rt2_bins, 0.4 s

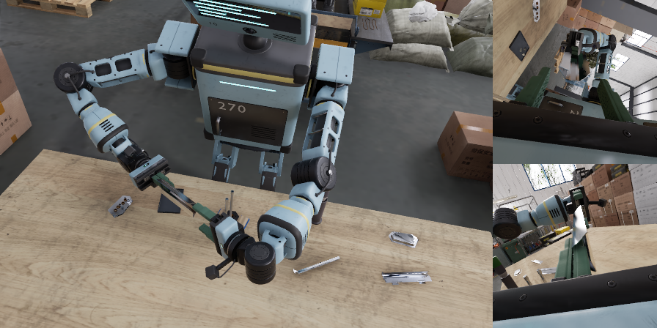R 424 -163 233, 57 80 18, 82 -55 -14, 0. L 537 -36 260, -57 -80 -18, -2 -20 98, 69. Base. Camera 1119 129 1007, -73 -8 -67, -18 98 8

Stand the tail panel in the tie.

0 128 128 128 128 128 128 254 119 115 125 128 131 128 96 128 128 128
